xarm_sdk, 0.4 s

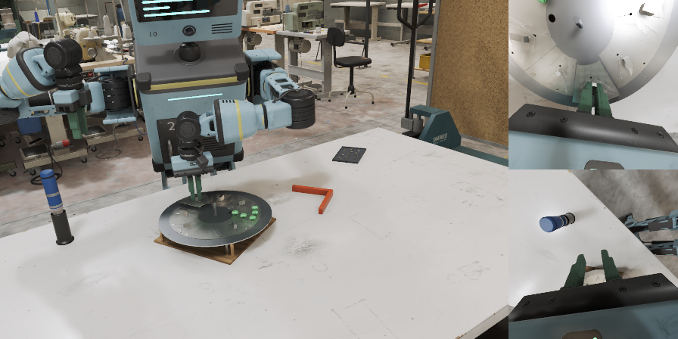R 347 -330 285, 0 0 -100, -95 30 0, 30. L 407 -45 77, 0 -1 -100, 5 -100 1, 7. Base. Camera 1590 -97 645, -90 17 -39, 21 98 -6
right.set_servo_cartesian([346.6, -330.2, 285.5, 179.9, -0.1, -107.3])
right.set_gripper_position(229)
left.set_servo_cartesian([407.0, -45.3, 76.8, 179.7, -0.2, 2.6])
left.set_gripper_position(51)
base.move(0.0, 0.0, 0.0)

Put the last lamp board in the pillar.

left.set_servo_cartesian([408.1, -44.3, 64.9, 179.7, -0.3, 2.7])
left.set_gripper_position(0)
base.move(0.0, 0.1, 0.0)
